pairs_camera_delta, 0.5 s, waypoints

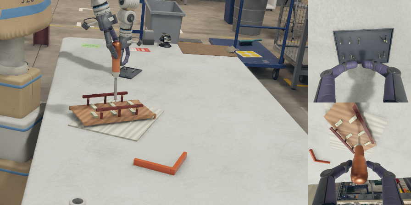R -135 -179 1814, 30 90 31, 12 -36 93, 29, tips 0 -24 145, 0 22 145. L -146 -174 2384, -9 93 36, -32 32 -89, 9, tips 0 13 130, 0 -12 130. Base. Camera 739, 9 -93 -36

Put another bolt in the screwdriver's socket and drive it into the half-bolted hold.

R: position x=-6 y=+3 z=+4 grip=-15 thumb thumb_x=+0 thumb_y=+24 thumb_z=-10 index index_x=+0 index_y=-33 index_z=-16 | L: position x=+0 y=+0 z=+0 grip=+1 thumb thumb_x=+0 thumb_y=+0 thumb_z=+0 index index_x=+0 index_y=+0 index_z=+0 | base forward=+0 left=+0 turn_left=+0.0
